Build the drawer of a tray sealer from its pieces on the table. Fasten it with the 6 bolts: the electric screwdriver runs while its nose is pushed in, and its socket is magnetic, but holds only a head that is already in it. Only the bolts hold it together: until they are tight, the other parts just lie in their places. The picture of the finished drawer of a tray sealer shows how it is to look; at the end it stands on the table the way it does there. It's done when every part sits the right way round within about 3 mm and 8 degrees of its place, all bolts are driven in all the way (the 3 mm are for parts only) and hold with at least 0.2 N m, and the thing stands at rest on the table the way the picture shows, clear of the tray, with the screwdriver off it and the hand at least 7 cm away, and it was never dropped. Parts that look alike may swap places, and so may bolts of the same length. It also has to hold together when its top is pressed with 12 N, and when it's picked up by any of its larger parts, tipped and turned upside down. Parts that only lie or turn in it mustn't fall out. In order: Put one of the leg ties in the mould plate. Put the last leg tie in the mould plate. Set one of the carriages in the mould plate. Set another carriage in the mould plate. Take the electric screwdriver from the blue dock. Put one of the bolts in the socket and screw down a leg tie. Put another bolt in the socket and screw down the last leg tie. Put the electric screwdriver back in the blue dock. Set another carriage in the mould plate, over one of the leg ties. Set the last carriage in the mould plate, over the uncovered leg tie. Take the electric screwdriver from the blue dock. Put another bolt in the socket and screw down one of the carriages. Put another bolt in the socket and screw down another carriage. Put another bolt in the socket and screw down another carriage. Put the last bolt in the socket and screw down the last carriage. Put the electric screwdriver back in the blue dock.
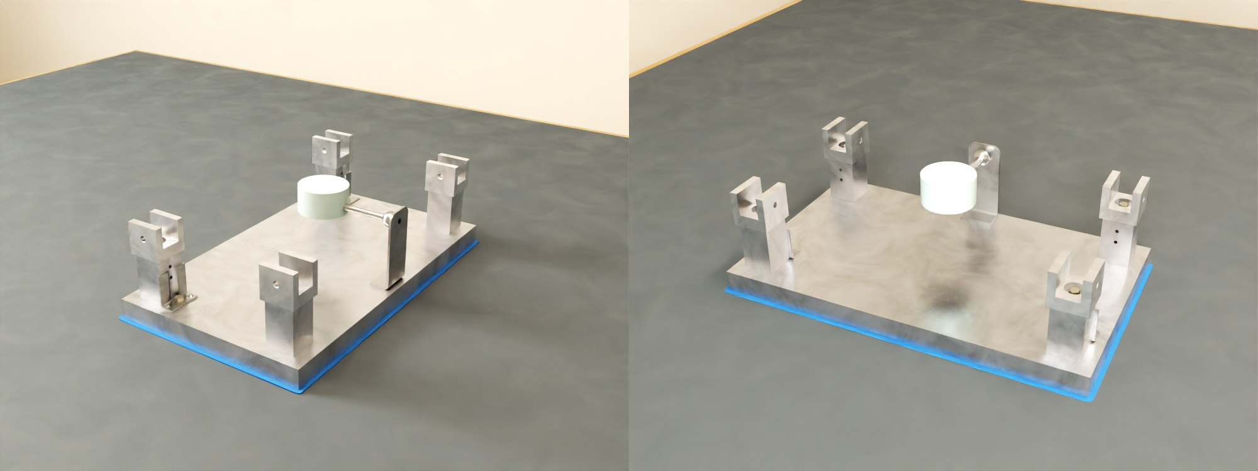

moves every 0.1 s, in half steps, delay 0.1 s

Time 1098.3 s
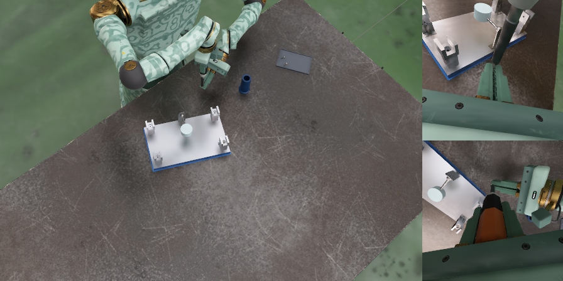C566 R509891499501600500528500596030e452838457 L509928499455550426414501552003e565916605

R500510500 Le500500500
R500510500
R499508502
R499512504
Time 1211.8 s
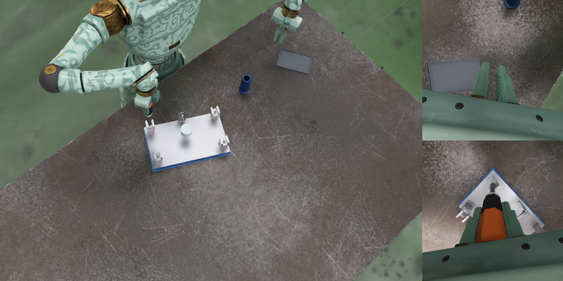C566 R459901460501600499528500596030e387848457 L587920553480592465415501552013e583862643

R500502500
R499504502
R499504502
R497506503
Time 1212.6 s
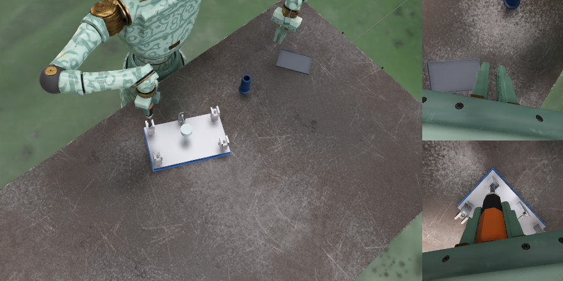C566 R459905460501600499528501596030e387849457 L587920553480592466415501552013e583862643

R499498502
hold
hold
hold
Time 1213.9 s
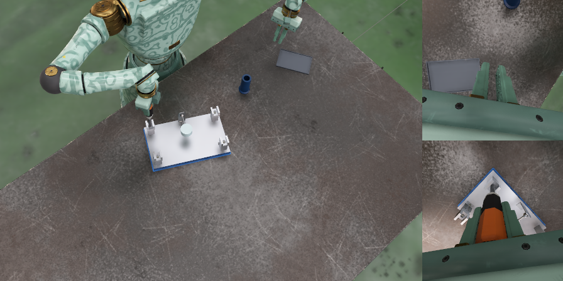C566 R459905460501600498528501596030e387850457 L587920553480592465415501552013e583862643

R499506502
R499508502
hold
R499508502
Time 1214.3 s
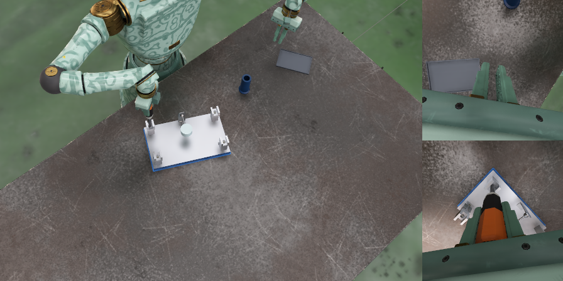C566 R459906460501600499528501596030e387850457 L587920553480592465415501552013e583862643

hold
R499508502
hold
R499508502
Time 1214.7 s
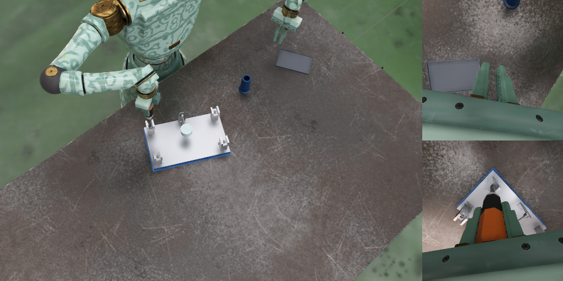C566 R459906460501600499528501596030e387850457 L587920553480592465415501552013e583862643

hold
R499508502
hold
R500510503
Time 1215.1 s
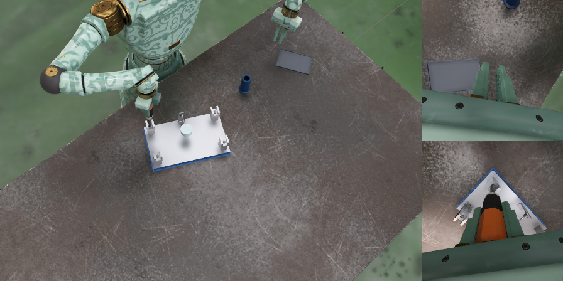C566 R459906460501600499528501596030e387850457 L587920553480592465415501552013e583862643

hold
hold
R499508502
R499508502
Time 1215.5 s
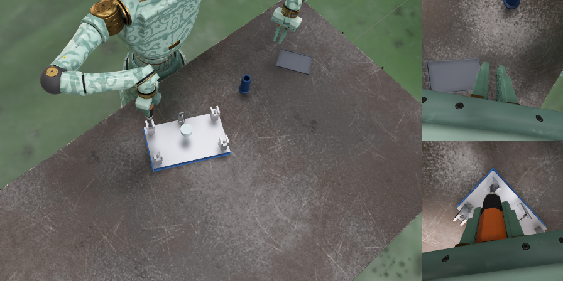C566 R459907460501600498528501596030e387850457 L587920553480592465415501552013e583862643

R499508502
hold
R499508502
R499510502
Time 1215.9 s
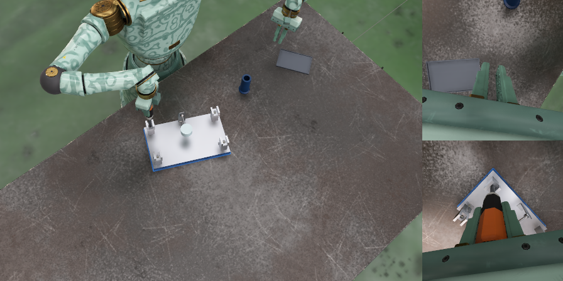C566 R459907460501600498528501596030e387850457 L587920553480592465415501552013e583862643

hold
hold
hold
hold
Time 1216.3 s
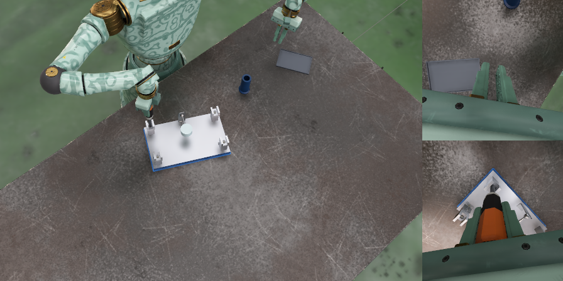C566 R459907460501600498528501596030e387850457 L587920553480592465415501552013e583862643

hold
hold
hold
hold
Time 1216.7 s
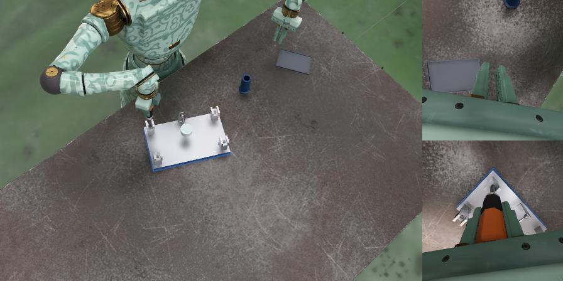C566 R459907460501600498528501596030e387850457 L587920553480592465415501552013e583862643

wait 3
Re500552497
hold
R499510502
hold
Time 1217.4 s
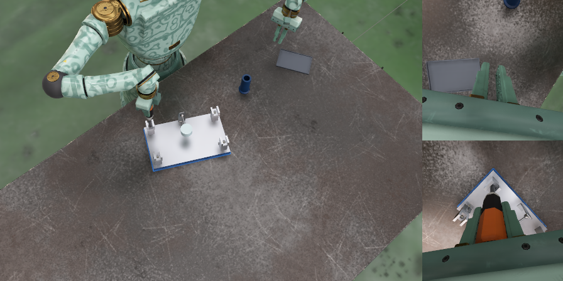C566 R459907460501600498528501596030e387856457 L587920553480592465415501552013e583862643

hold
hold
hold
hold
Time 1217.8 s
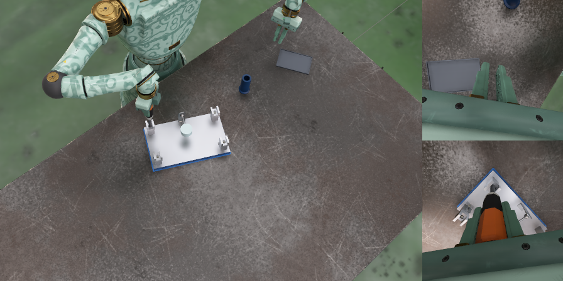C566 R459907460501600498528501596030e387856457 L587920553480592465415501552013e583862643

hold
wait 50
R499508502
R500504503
R500498503
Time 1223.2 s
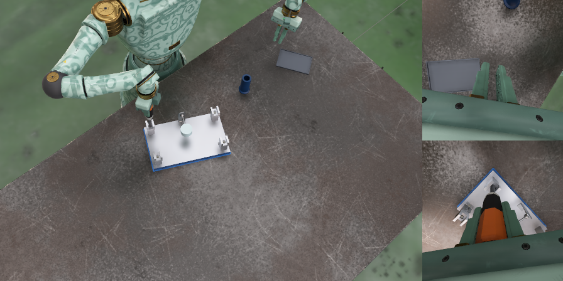C566 R459907460501600498528501596030e387856457 L587920553480592465415501552013e583862643

R502488501
R505476504
R510462506
R524452515
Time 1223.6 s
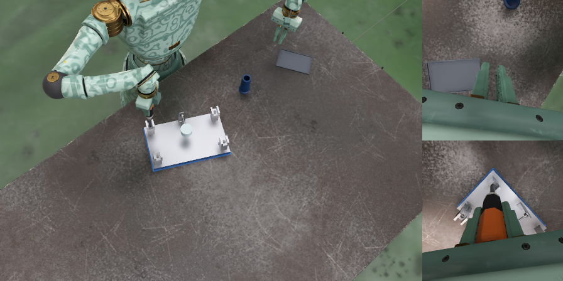C566 R460905461501600499528501596030e388855456 L587920553480592466415501552013e583862643

R540454524
R561458533
R572466542
R580474547
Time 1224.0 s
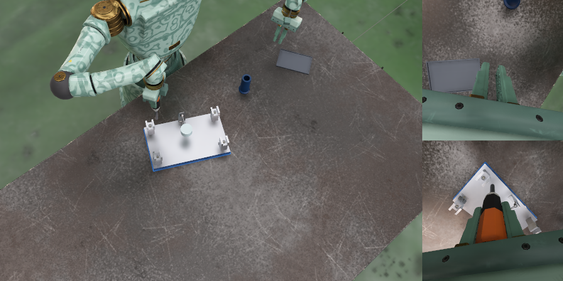C566 R468896465501600499528500596030e397850453 L587920553480592466415501552013e583862643

R586478550
R588480551
R588482554
R589486552
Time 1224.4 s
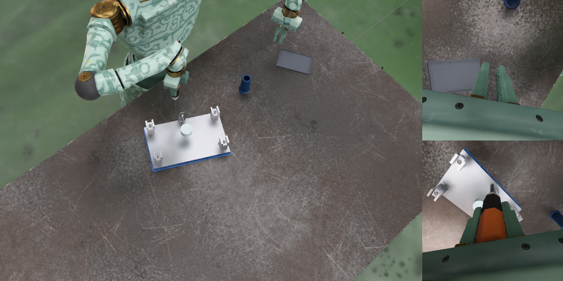C566 R488891477501600499528501596030e425842450 L587920553480592466415501552013e583862643

R591488551
R592490549e601492523
R589492552
R587494553
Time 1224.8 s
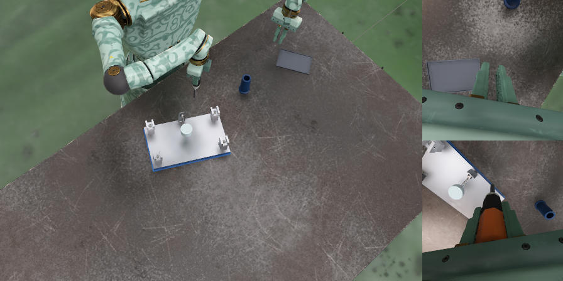C566 R505889486501600499528501596030e442839453 L587920553480592466415501552013e583861643

R588496551
R589494552
R588500557e587504553
R588504557
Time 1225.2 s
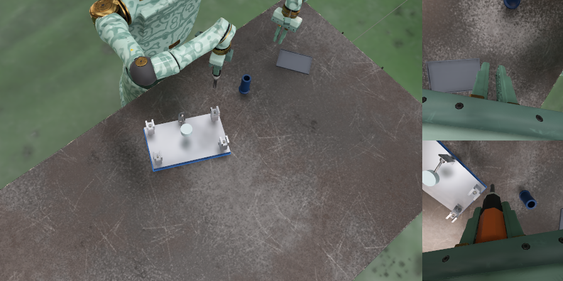C566 R524888497501600499528500596030e462837462 L587921553480592466415501552013e583861643

R589508552
R587508545
R579512543
R567520536
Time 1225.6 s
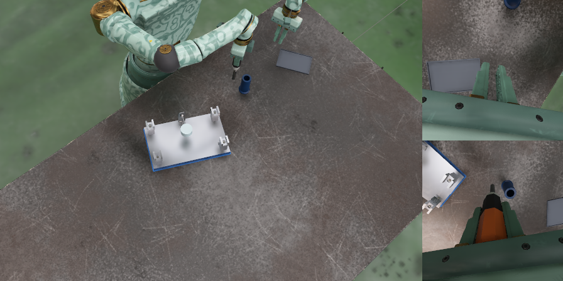C566 R545890510501600499528500596030e483840480 L587920553480592466415501552013e583862643

R549534526
R530548517
R513558509
R505564504
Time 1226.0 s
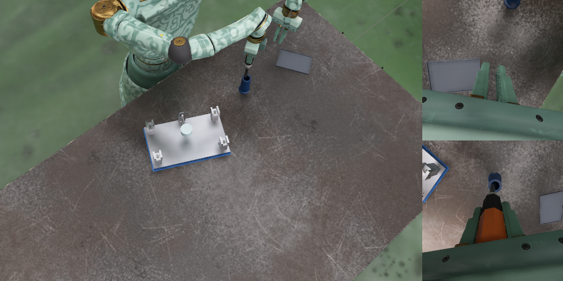C566 R554897515501600499528500596030e489845486 L587920553480592466415501552013e583862643

R502568501
R500564500
R498554499
R497542497
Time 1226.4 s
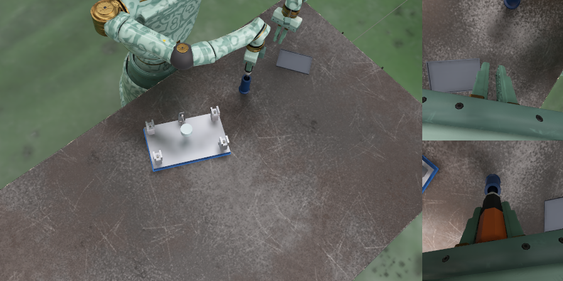C566 R555913516501600499528500596030e490856487 L587920553480592465415501552013e583862643

R497530500e498530499
R499520502
R499514502
R499510502
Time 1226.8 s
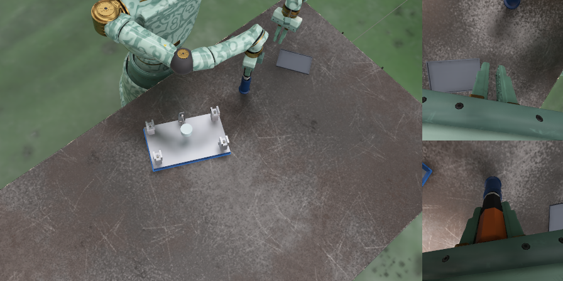C566 R555920516502600499528500596030e489861487 L587920553480592465415501552013e583862643

R499506502
R499502502
hold
R497500503
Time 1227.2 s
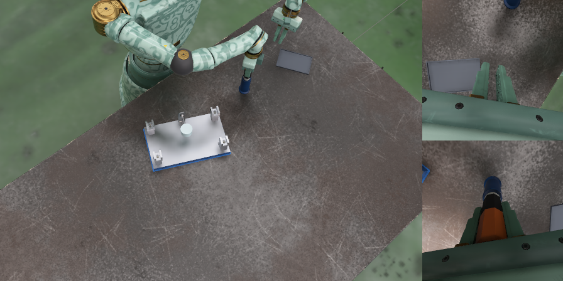C566 R555921516502600499528501596030e489861487 L587920553480592465415501552013e583862643

hold
hold
R497500503502500501522
hold
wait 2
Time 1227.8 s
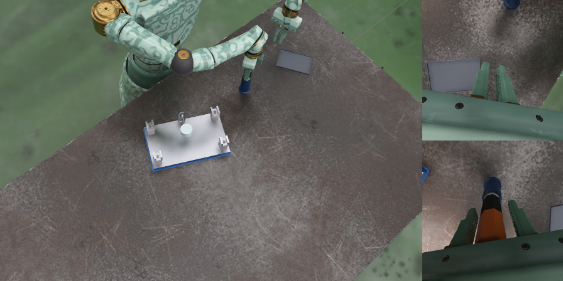C566 R555922516502600499528500596052e490862487 L587920553480592465415501552013e583862643

hold
hold
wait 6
R498494499
R498484499
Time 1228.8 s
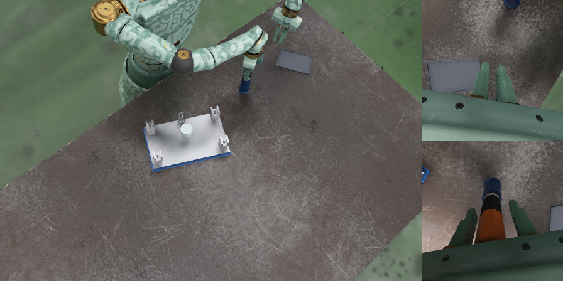C566 R555921516501600499528500596052e490862487 L587920553480592465415501552013e583862643

R500466500
R500448500
R502432501
R503420503
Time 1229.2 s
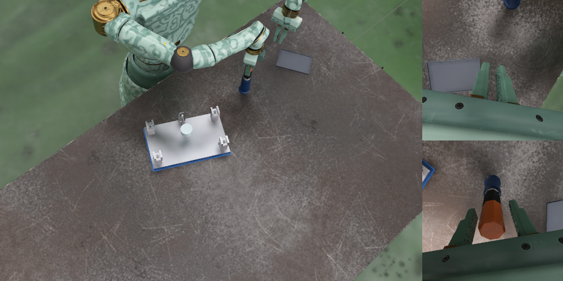C566 R555913516502600499528500596052e490857487 L587920553480592465415501552013e583862643

R502418501
R498426499
R497444497
R496462499500500500500
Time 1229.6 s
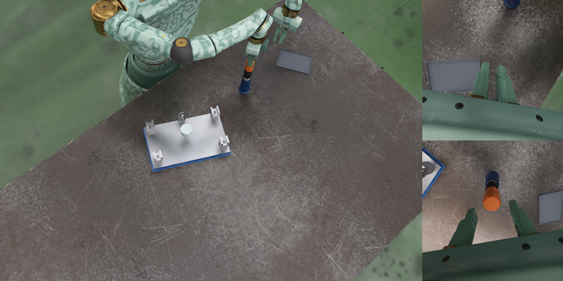C566 R555897516502600499528500596052e490847488 L587920553480592465415501552013e583862643

R497480500
R497492500
hold
hold
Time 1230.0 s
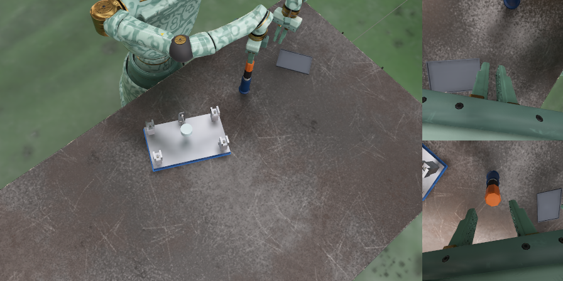C566 R555893516502600499528500596052e489844488 L587920553480592465415501552013e583862643

R500498500
hold
hold
hold
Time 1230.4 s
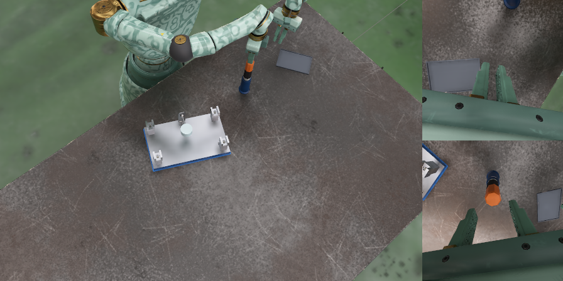C566 R555893515502600499528500596052e489844488 L587920553480592465415501552013e583862643

hold
hold
hold
hold
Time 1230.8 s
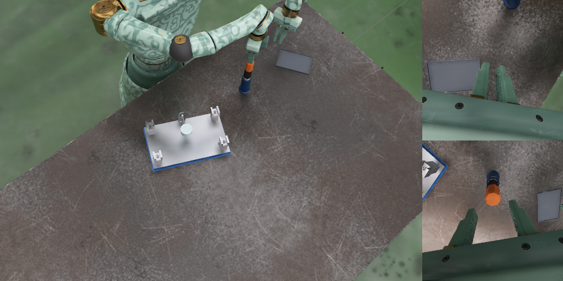C566 R555893515502600499528500596052e489844488 L587920553480592465415501552013e583862643

done
